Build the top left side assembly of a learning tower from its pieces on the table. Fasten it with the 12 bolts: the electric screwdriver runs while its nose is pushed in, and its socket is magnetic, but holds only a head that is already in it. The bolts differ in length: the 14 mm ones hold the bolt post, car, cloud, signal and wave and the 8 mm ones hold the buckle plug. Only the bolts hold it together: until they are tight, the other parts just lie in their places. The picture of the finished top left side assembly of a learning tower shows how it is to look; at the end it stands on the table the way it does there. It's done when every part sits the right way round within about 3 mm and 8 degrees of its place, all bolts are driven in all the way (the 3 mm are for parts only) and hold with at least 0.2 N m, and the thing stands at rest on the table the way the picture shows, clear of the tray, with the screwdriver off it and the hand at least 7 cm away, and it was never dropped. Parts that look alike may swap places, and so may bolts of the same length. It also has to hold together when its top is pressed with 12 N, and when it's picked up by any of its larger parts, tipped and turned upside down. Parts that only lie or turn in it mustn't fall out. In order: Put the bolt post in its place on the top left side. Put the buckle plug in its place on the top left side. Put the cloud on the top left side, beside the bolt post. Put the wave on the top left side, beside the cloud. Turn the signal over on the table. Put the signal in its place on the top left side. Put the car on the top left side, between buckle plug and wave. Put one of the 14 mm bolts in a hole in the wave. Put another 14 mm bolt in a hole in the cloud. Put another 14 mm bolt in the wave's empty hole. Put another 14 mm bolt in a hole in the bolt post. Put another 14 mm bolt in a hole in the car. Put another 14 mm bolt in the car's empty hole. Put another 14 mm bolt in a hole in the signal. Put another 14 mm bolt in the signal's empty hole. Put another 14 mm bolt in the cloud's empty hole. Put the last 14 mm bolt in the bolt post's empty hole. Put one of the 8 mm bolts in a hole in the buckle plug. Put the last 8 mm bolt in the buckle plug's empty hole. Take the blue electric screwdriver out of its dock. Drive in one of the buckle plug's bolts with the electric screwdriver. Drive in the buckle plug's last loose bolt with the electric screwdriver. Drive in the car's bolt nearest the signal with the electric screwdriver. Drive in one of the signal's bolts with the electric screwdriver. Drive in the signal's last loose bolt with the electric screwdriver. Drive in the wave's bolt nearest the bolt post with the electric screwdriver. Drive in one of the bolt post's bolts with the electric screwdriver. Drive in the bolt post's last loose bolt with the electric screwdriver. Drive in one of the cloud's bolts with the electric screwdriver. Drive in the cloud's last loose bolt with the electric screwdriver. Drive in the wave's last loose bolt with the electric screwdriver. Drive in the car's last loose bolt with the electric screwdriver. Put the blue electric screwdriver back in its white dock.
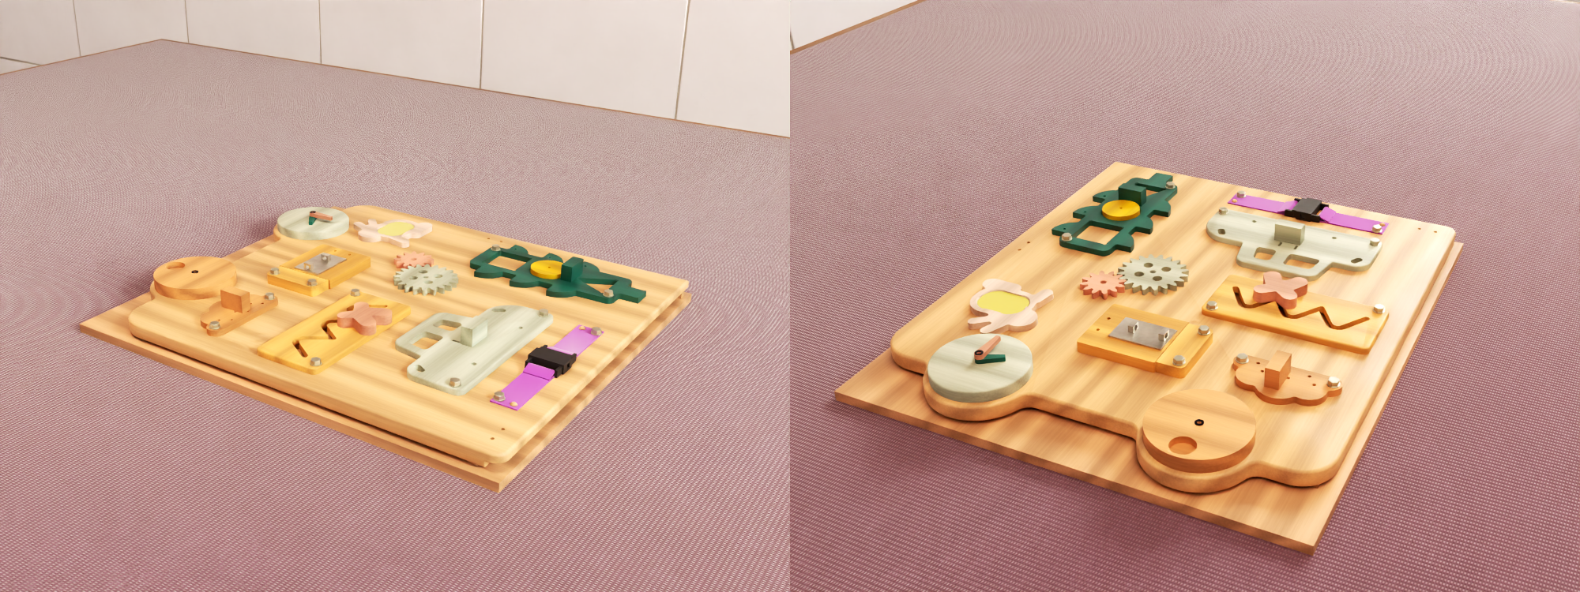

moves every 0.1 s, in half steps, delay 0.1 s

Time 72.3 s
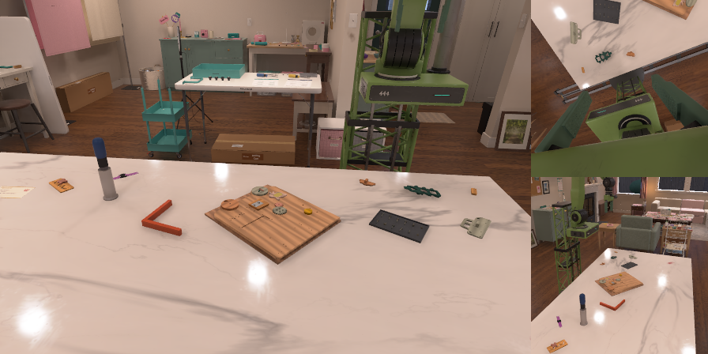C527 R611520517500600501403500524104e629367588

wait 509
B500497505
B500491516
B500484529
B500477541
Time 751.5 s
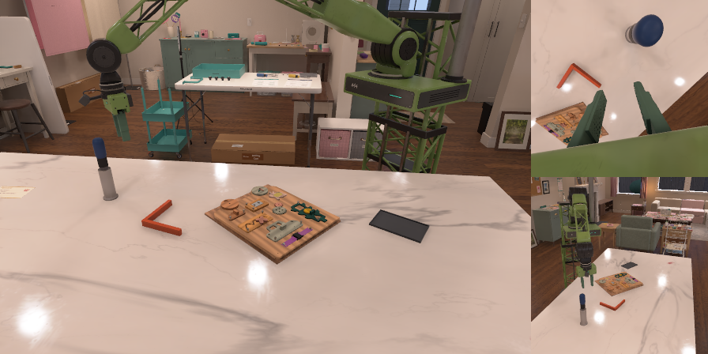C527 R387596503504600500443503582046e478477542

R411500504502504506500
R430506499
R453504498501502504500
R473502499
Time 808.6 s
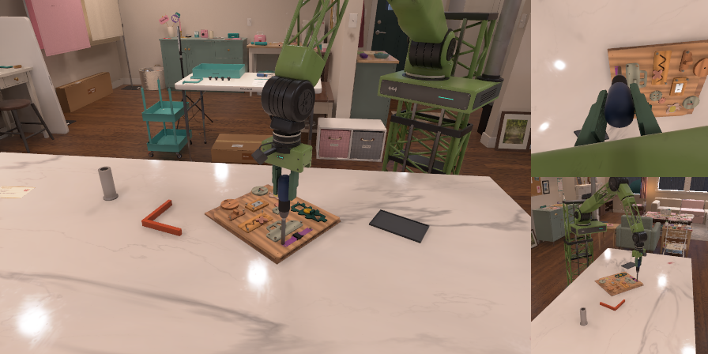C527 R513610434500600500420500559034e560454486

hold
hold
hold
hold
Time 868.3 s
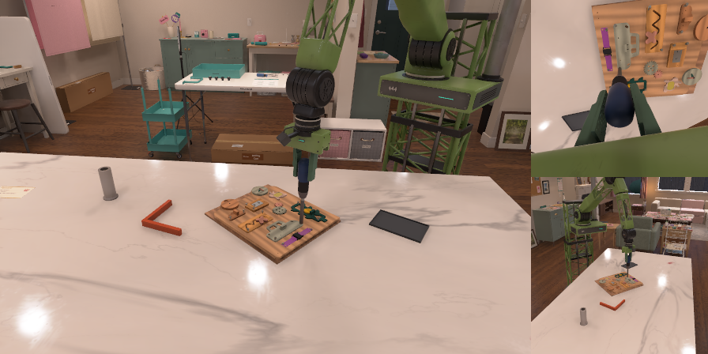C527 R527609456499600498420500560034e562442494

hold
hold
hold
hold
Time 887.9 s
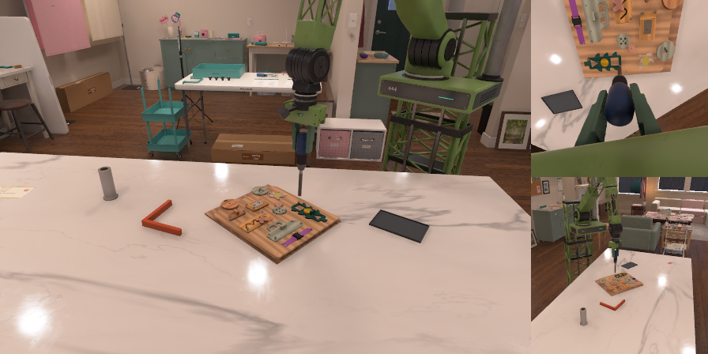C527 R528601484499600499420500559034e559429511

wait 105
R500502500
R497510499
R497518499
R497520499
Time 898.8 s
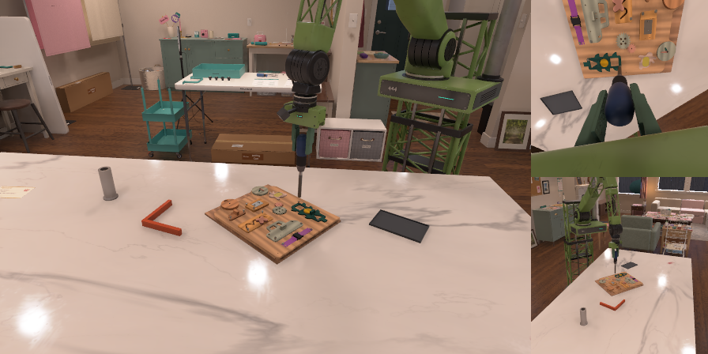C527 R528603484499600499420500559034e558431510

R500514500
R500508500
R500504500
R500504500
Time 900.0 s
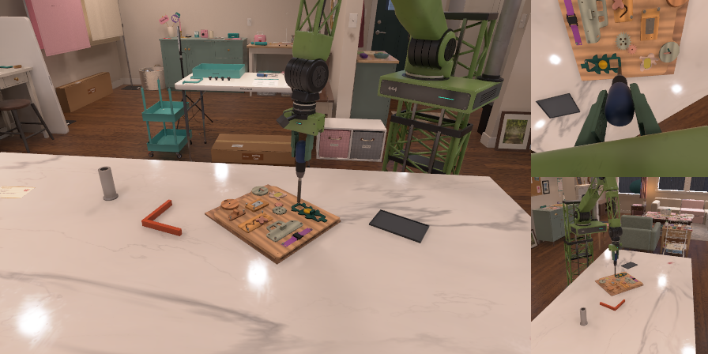C527 R528607484499600499420500559034e556434509

hold
R500506500
hold
R500506500
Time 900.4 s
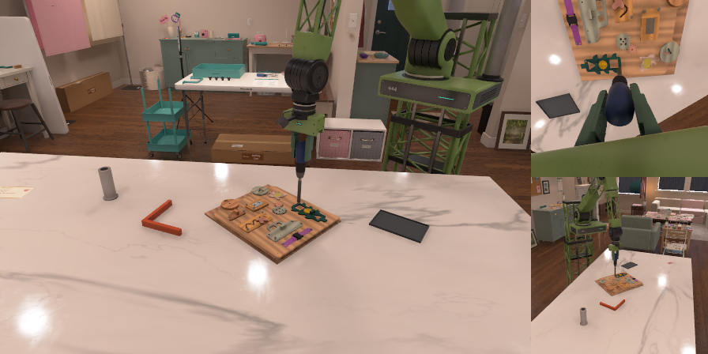C527 R528607484499600499420500559034e556434508

hold
R500506500
hold
R500506500
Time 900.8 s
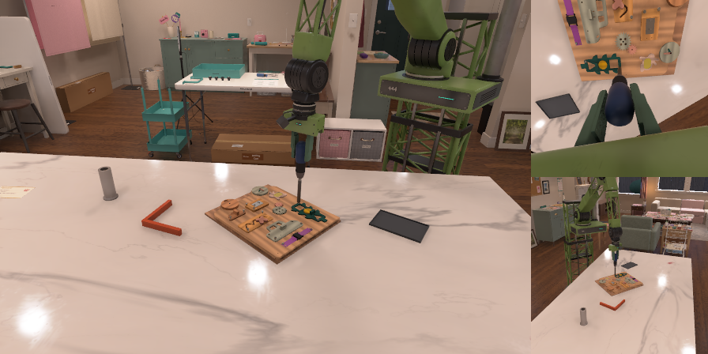C527 R528607484499600499420500559034e556434508

R500508500
hold
hold
hold
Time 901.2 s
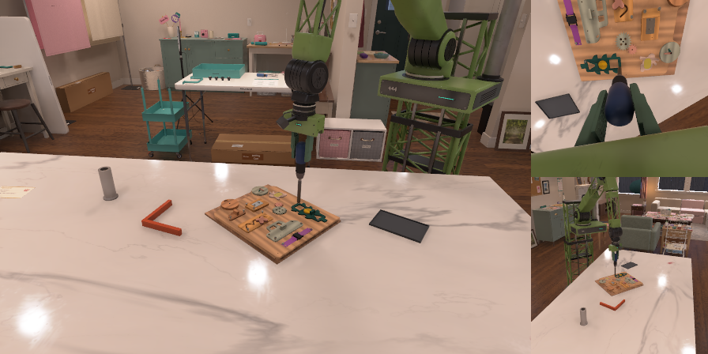C527 R528608484499600499420500559034e556435508

hold
hold
hold
R500508500
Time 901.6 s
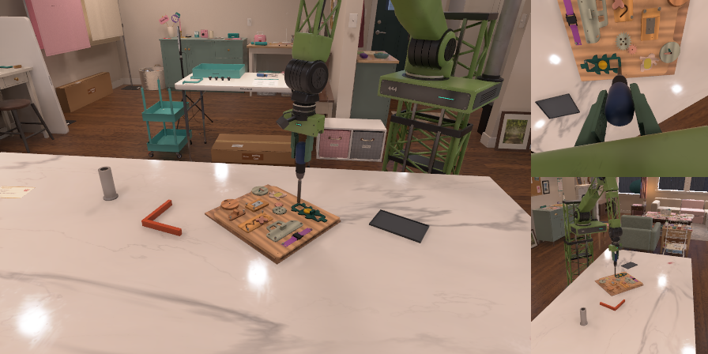C527 R528608484499600499420500559034e556435508

hold
hold
hold
hold
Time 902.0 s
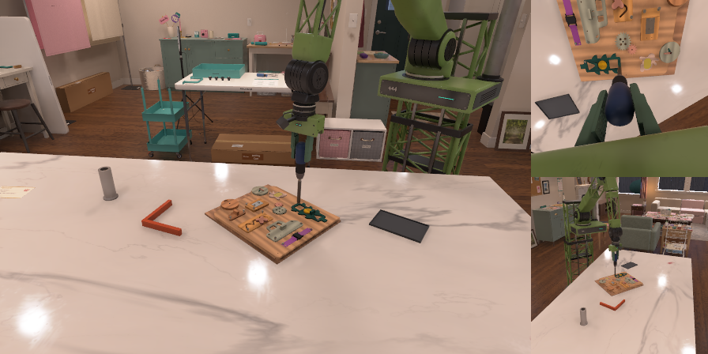C527 R528608484499600499420500559034e556435508

hold
hold
hold
hold
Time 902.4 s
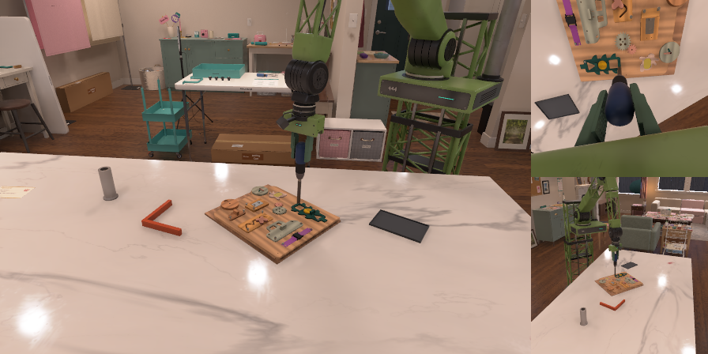C527 R528608484499600499420500560034e556435508

hold
R500508500
hold
hold
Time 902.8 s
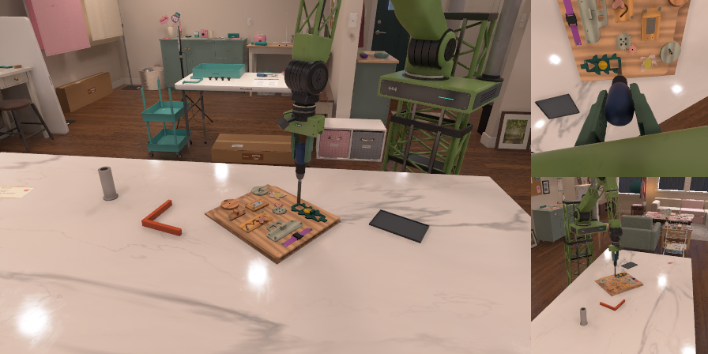C527 R528608484499600499420500559034e556435508

hold
hold
hold
hold
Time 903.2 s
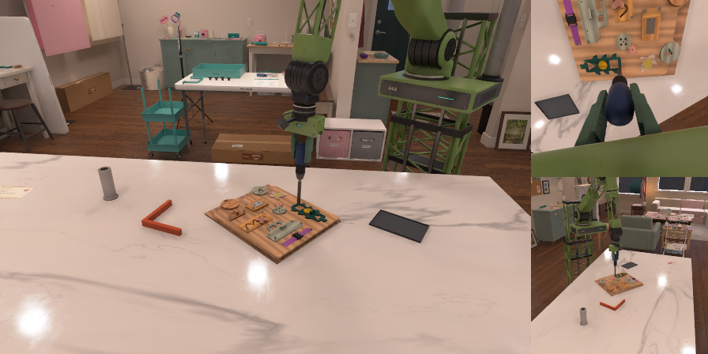C527 R528608484499600499420499559034e556435508

hold
hold
R500508500
hold
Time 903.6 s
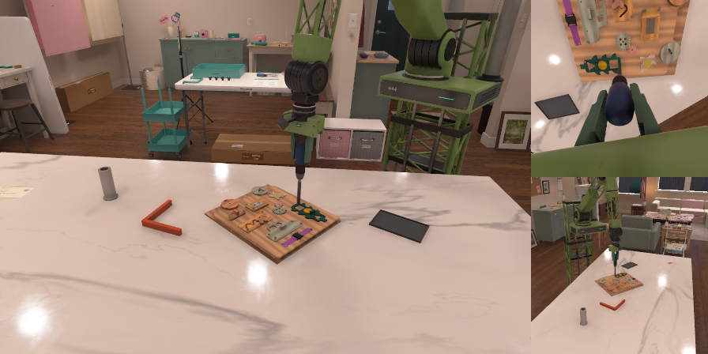C527 R528608484499600499420500559034e556435508

hold
hold
hold
hold
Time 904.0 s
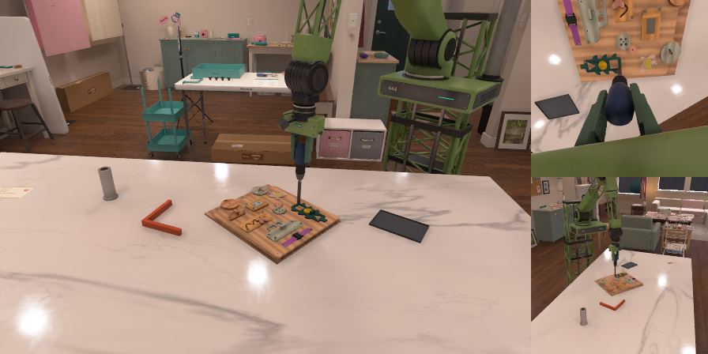C527 R528608484499600499420500560033e556435508

hold
R500508500
hold
hold
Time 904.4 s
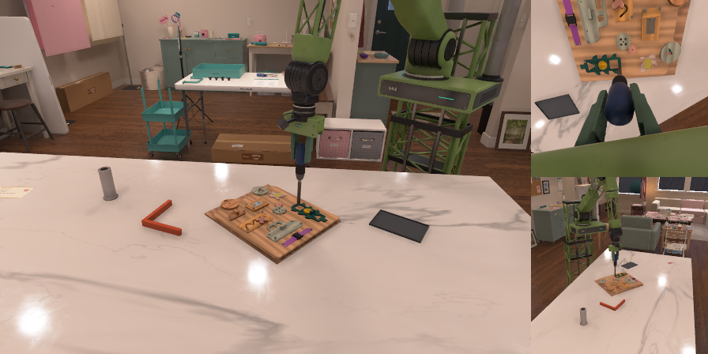C527 R528609484499600499420499560034e555435508

hold
hold
hold
hold
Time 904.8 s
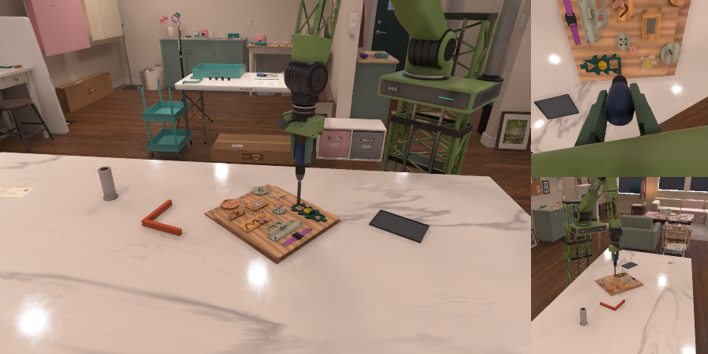C527 R528609484499600499419500559034e555435508

R500508500
hold
hold
hold
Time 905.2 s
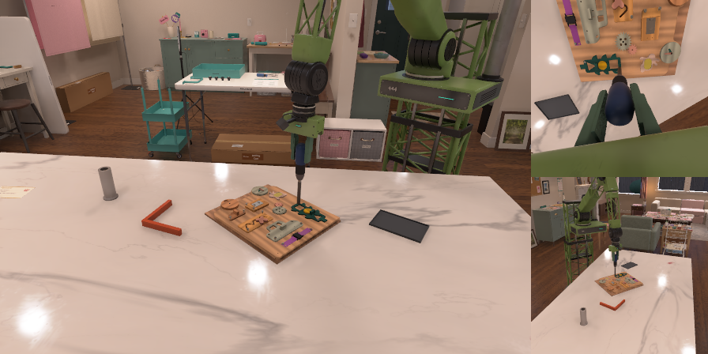C527 R528609484499600499420500559034e555435508

hold
hold
hold
hold
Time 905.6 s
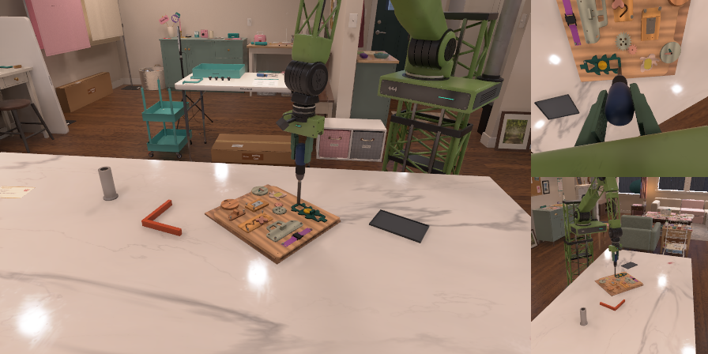C527 R528609484499600499420500559034e555436508

hold
hold
hold
hold
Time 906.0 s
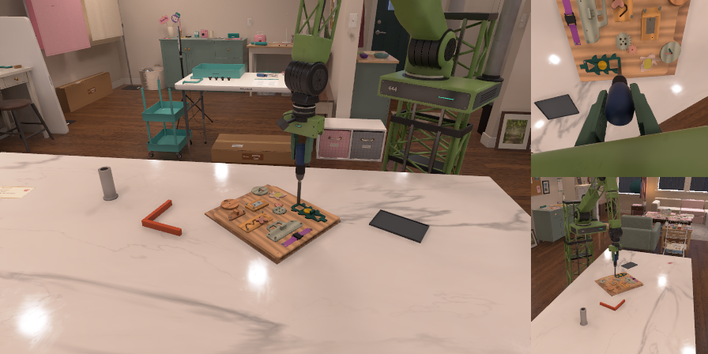C527 R528609484499600499420499559034e555436508

hold
hold
hold
hold
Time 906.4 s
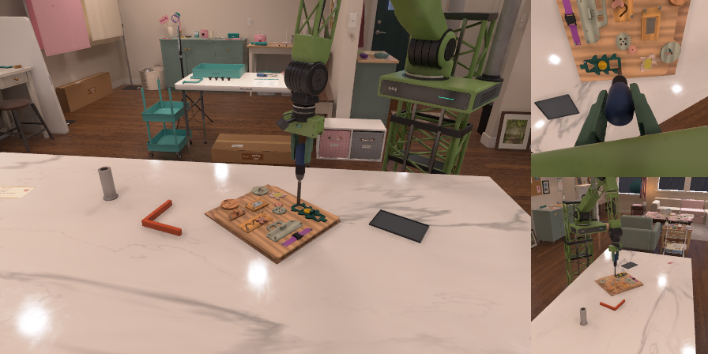C527 R528609484499600499420500560034e555435508

hold
R500510500
R500508500
hold
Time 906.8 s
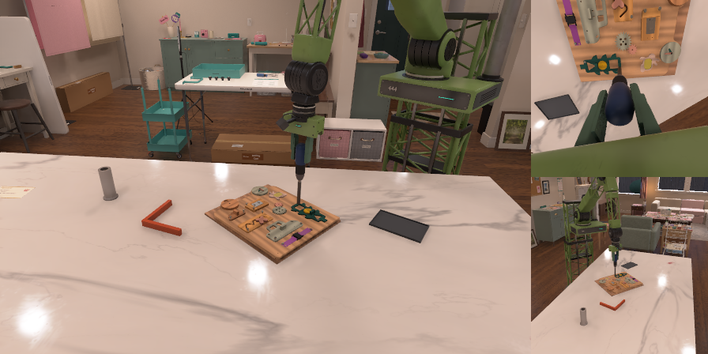C527 R528609484499600499420500559034e555436508

hold
hold
hold
hold
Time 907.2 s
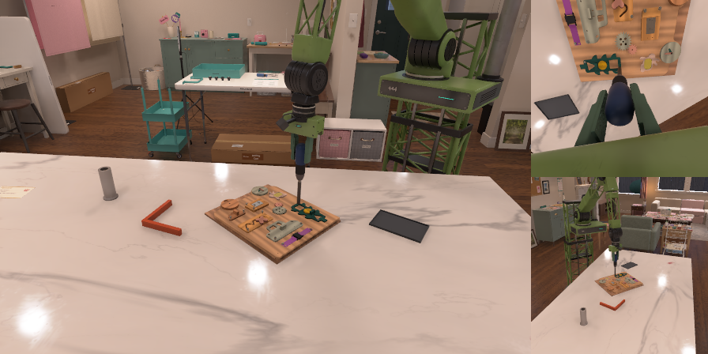C527 R528609484499600499420500559034e555435508

hold
hold
hold
hold
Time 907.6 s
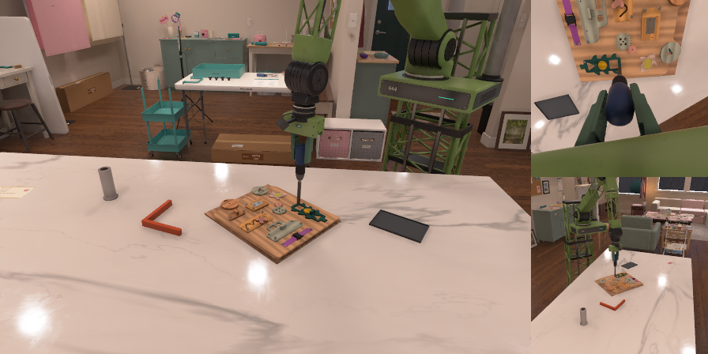C527 R528609484499600499420500559033e555436508

hold
hold
hold
hold
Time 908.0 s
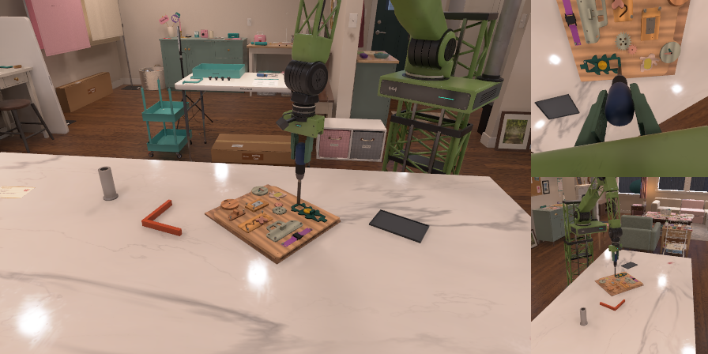C527 R528609484499600499420500560034e555436508

hold
hold
hold
hold
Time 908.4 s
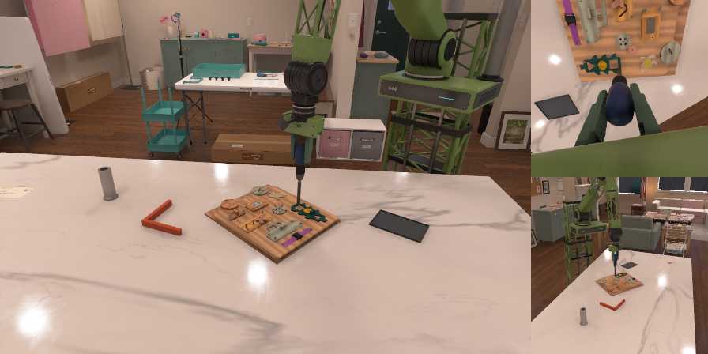C527 R528609484499600499420500559034e555436508

hold
hold
hold
hold
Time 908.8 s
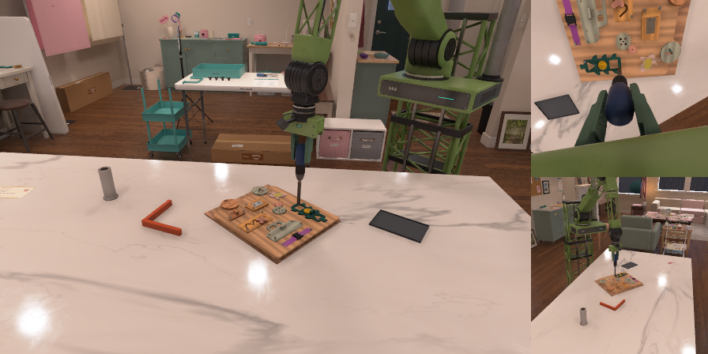C527 R528609484499600499420500559034e555436508

hold
hold
hold
hold
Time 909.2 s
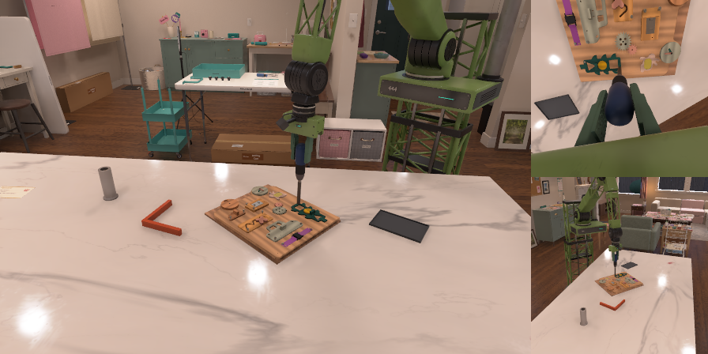C527 R528609484499600499419500559034e555436508

R500504500
R500498500
R500488500
R500476500
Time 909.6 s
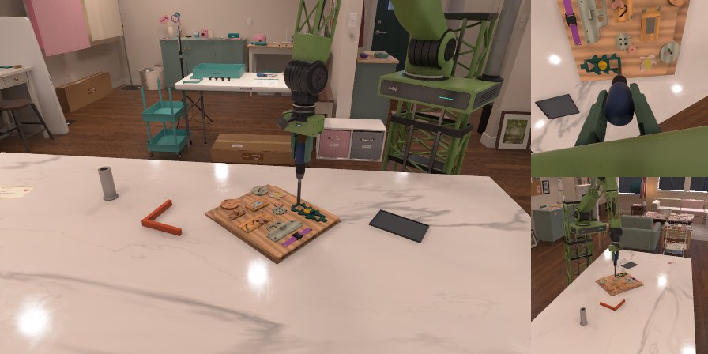C527 R528607484499600499420500560034e556434508

R493468497
R482468491
R466480482
R448488472
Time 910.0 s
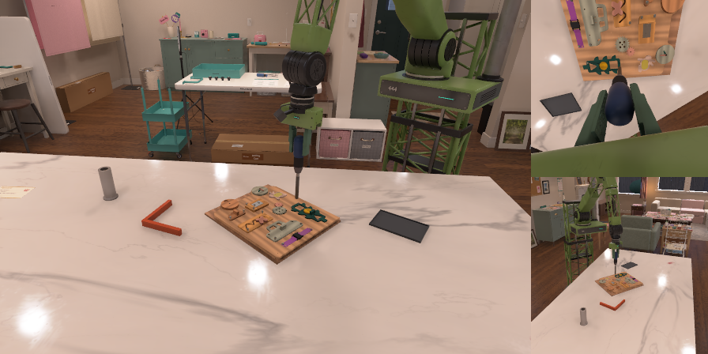C527 R524602482499600499420500560034e557431511

R433492465
R420494460
R420496460
R432496466
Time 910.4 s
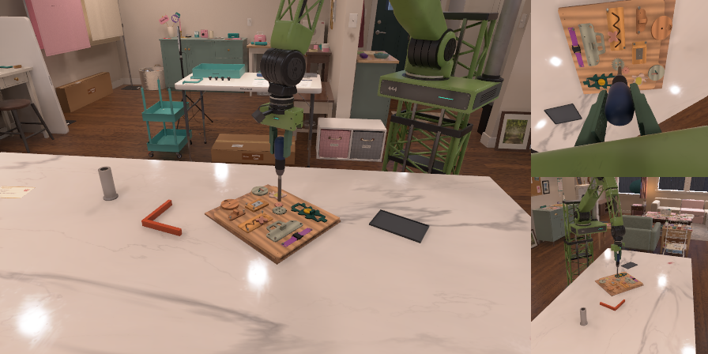C527 R507600474499600499420500559034e552437510

R450496476
R468496485
R484494491
R495496496
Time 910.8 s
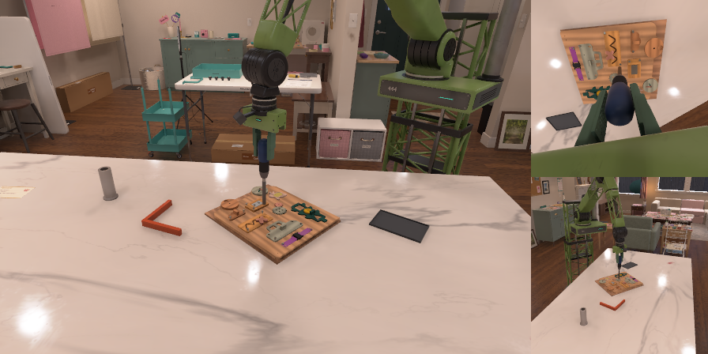C527 R500600470499600499420500559034e550440510

hold
hold
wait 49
R500502500
R498510501
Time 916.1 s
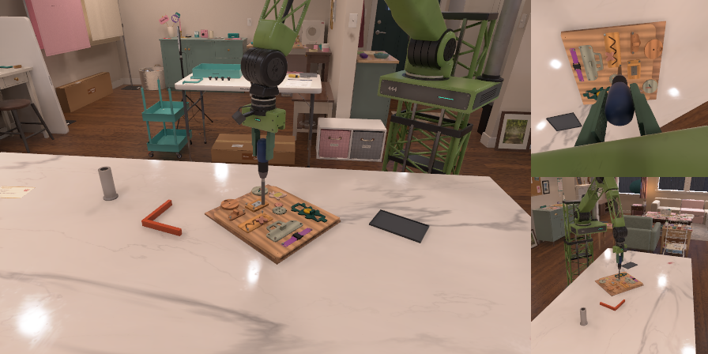C527 R500600470499600499420500560034e550440510

R498516501
R498520501
R498518501
R497514499
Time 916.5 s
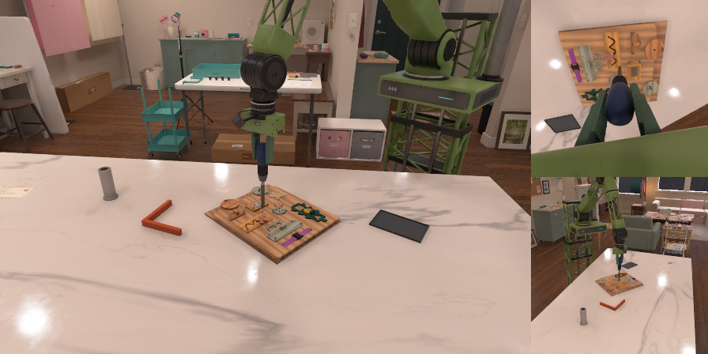C527 R499604470499600499420500560034e548443509

R499508498
R500504500
R501502502
R501502502
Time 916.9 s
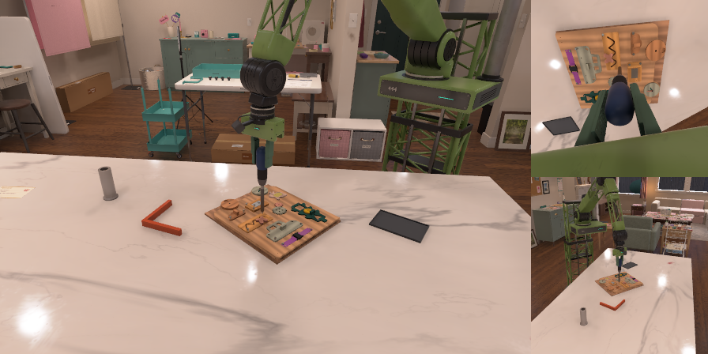C527 R499606470499600499420500560034e547444508

R500506500
R500510500
R500512500
hold
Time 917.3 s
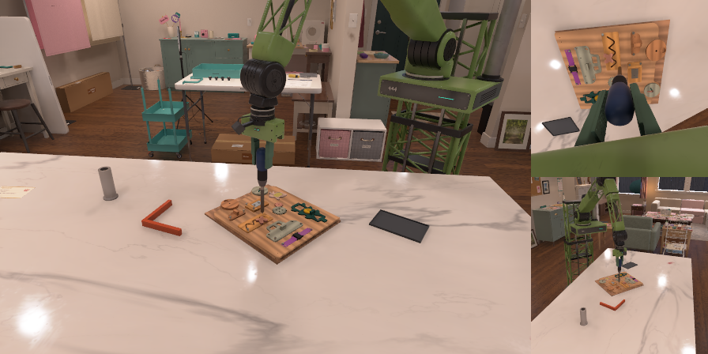C527 R499607470499600499420500560034e547445508

hold
hold
R500508500
hold
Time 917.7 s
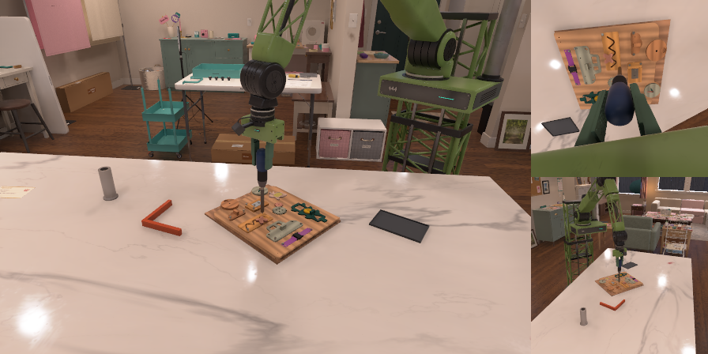C527 R499607470499600499420500560034e547445508

hold
R500508500
hold
hold
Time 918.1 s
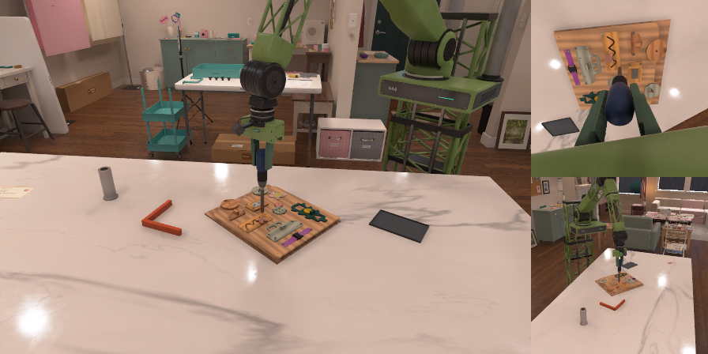C527 R499607470499600499420500559034e546445508

R503508501
R501510502
hold
R500508500
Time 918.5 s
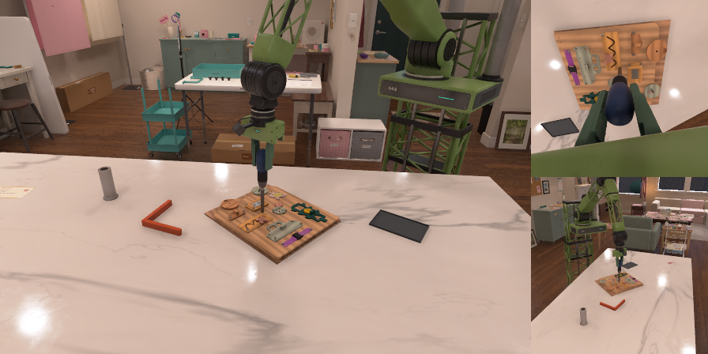C527 R499608470499600499420500559034e547445508

hold
hold
R500510500
hold
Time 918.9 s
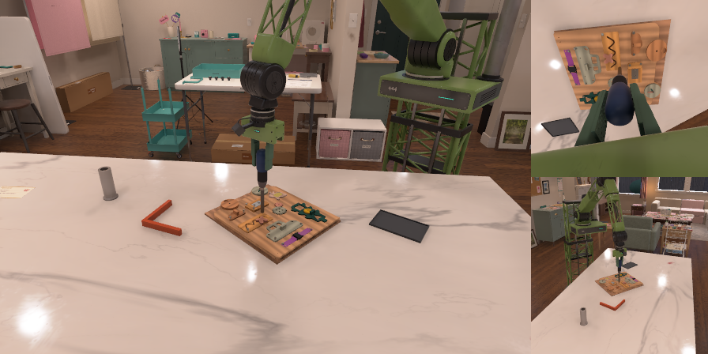C527 R499608470499600499420500560034e546445508

hold
hold
hold
hold
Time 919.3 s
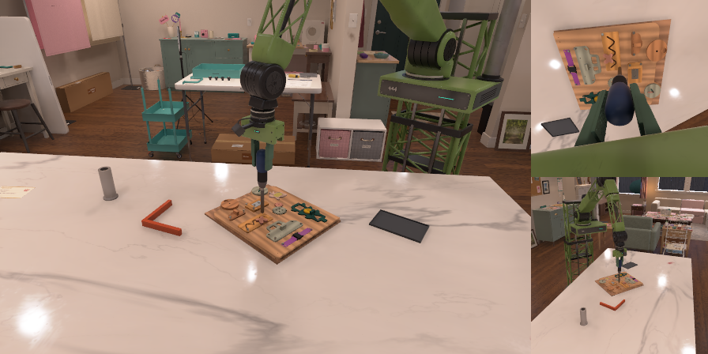C527 R499608470499600499420500559034e546446508

hold
R501510502
hold
hold
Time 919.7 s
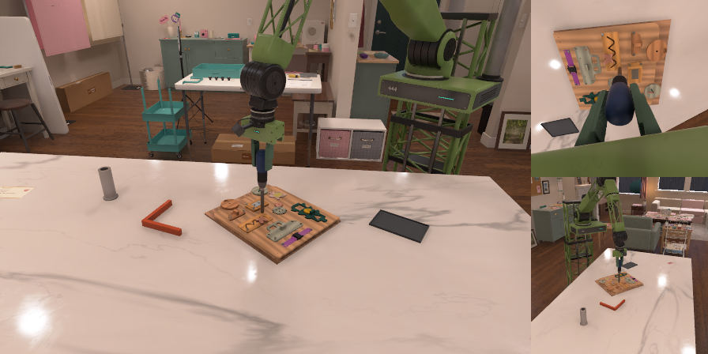C527 R499608470499600499420500560034e546446508

R500508500
R500508500
hold
hold
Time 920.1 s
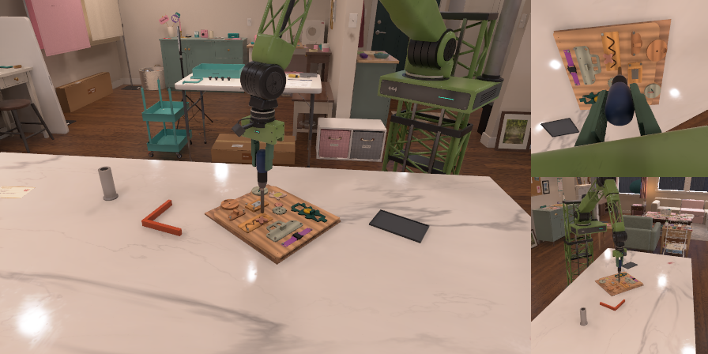C527 R499608470499600499420500560034e546446508

hold
R500510500
hold
hold
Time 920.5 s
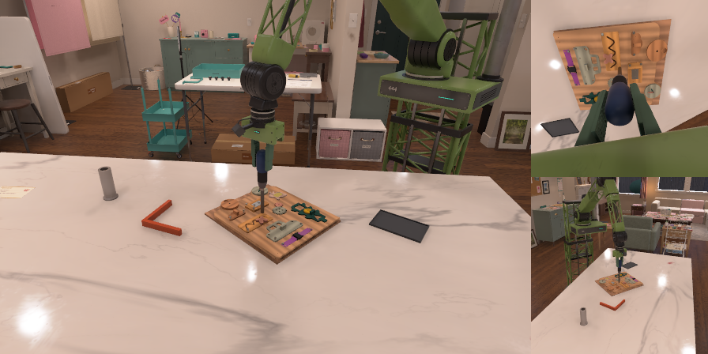C527 R499608470499600499420500559034e546446508

hold
hold
hold
hold
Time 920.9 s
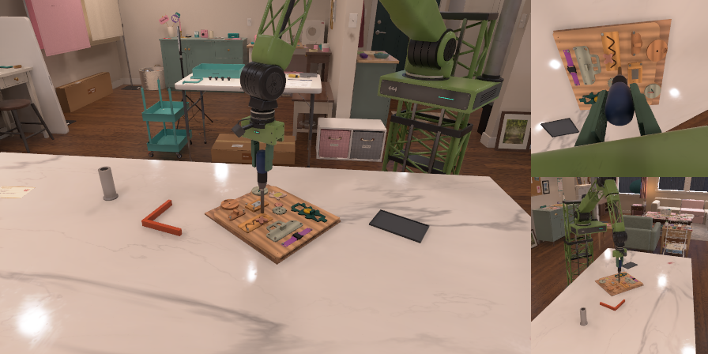C527 R499608470499600499420500559034e546446508

R501510502
hold
hold
hold
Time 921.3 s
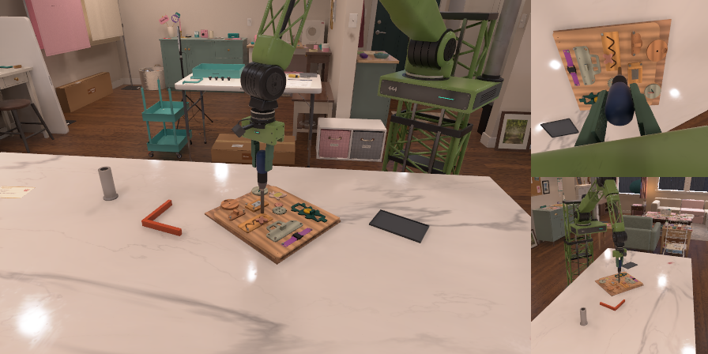C527 R499608470499600499420500559034e546446508

hold
R500508500
hold
R500510500
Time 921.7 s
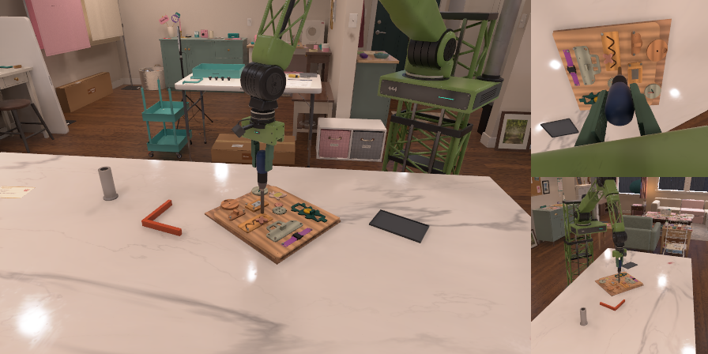C527 R499609470499600499420500560034e546446508

hold
hold
hold
hold
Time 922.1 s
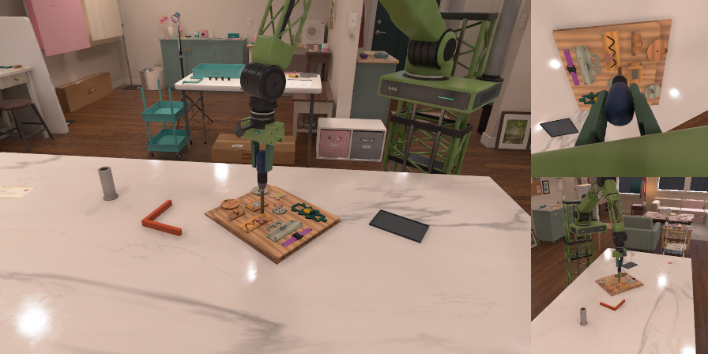C527 R499609470499600499420500559034e546446508

hold
hold
hold
hold
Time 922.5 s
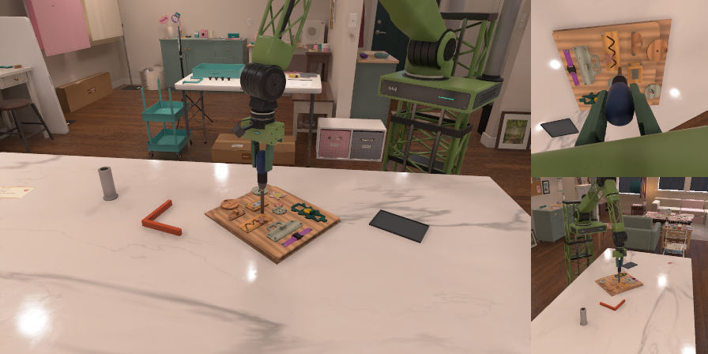C527 R499609470499600499420500559034e546446508

R500510500
hold
hold
hold
